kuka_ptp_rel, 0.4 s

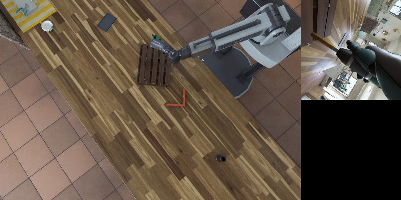R joints 21 78 109 -77 -68 11, 549 -421 196, -62 -74 -26, 78 -61 -12, 0, tips 65 96 78, 21 43 87, 5 34 82, -11 34 77, -28 41 73. Torso joints 663. Base. Camera 1005 122 1434, -11 -17 -98, -79 61 -2

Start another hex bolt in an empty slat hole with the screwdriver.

PTP_REL {A1 -0.59, A2 0.57, A3 45.0, A4 -0.60, A5 6.17, A6 -1.93}
